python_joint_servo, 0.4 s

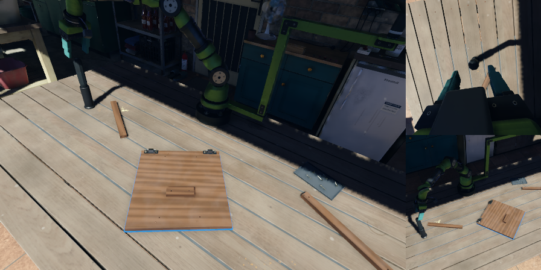R joints 54 34 6 59 -42 85 17, 323 -470 263, 1 -35 -94, -100 -3 0, 64. Camera 792 431 593, -67 -40 -62, -57 82 8
arm.servo_j([0.942, 0.597, 0.104, 1.032, -0.732, 1.483, 0.304])
arm.gripper.move(0.064)

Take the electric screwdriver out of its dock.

arm.servo_j([0.953, 0.630, 0.096, 0.994, -0.727, 1.469, 0.302])
